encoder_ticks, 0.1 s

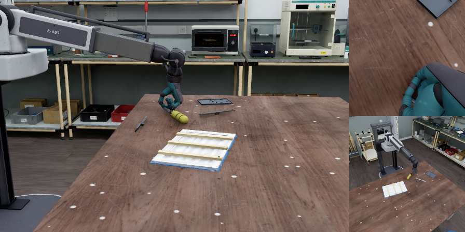R joints -6 77 204 8 -84 -19, 647 99 773, -66 -15 -74, 65 39 -65, 0, tips 18 43 103, 20 54 102, 7 32 70, -8 29 65, -17 31 57. Torso joints 645. Base. Camera 841 -1466 1165, -9 96 -26, 100 9 0
1980,2924,204,2135,1090,1835,0,18,43,103,20,54,102,7,32,70,-8,29,65,-17,31,57,645,0,0,2048

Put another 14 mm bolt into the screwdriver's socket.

1982,2925,204,2135,1089,1833,0,18,49,99,21,50,100,7,32,71,-8,29,63,-16,31,58,645,0,0,2048
